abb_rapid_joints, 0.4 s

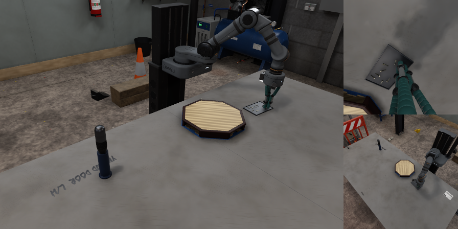R joints -12 -5 39 98 -13 50 -160, 589 140 17, -1 -1 -100, 29 96 -1, 5. Torso joints 642. Base. Camera 1182 -1118 715, -63 58 -52, 66 75 4
MoveAbsJ [-11.6,-4.7,39.1,98.3,-13.2,49.8,-159.6], vmax, fine, tool0;
g_MoveTo 5.1;
Set_torso [642.0];
Set_base [0.0,0.0,0.0];

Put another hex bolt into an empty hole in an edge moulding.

MoveAbsJ [-15.5,0.9,38.4,97.9,-13.2,51.0,-126.6], vmax, fine, tool0;
g_MoveTo 0.3;
